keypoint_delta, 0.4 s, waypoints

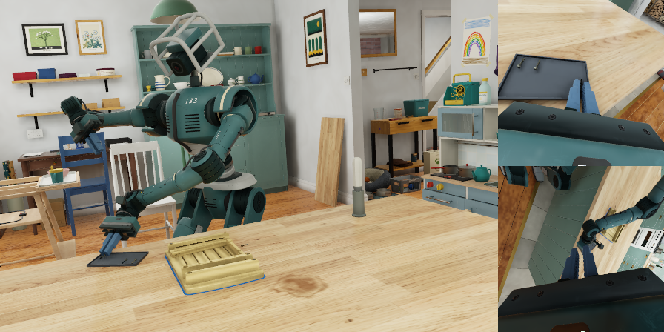R -549 157 1565, 51 77 -39, 74 -62 -27, 10. L -460 429 1260, -28 49 -82, -95 0 32, 6. Base. Camera 447, -1 16 99, 100 8 0

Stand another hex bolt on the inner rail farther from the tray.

R500500500 L509469491505506502493508506 B500500500
